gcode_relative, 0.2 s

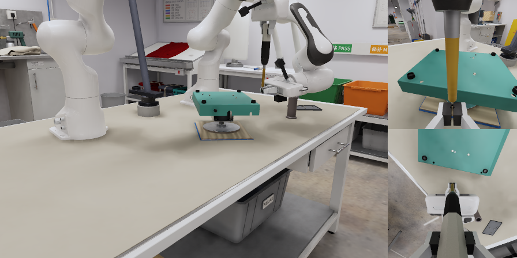R 500 121 369, 2 4 -100, -83 55 0, 28. L 505 130 155, -55 -82 -14, -83 56 0, 2. Camera 1067 -962 345, -61 74 -28, 77 64 2

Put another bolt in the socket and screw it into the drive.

T1 G91 G1 X0.0 Y0.0 Z0.0 A0.0 B0.0 C0.0 S0.1
T2 G91 G1 X0.3 Y0.0 Z3.0 A0.0 B0.0 C0.0 S3.8
